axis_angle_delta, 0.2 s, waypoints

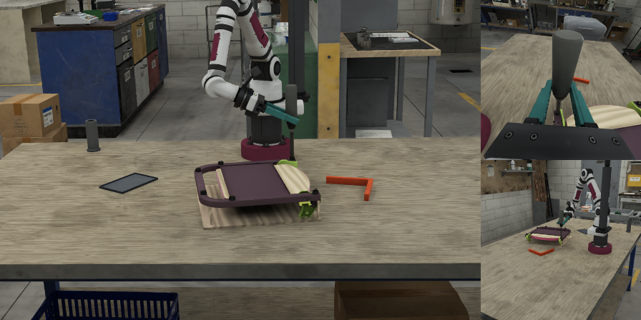R 281 84 189, 0 91 -41, 100 0 0, 34. Camera 2108 45 635, -95 -6 -29, -5 100 -3

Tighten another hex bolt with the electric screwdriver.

position: 0.0 0.0 -0.2; rotation: -0.79 -0.03 0.61 0.1; gripper: 0.0
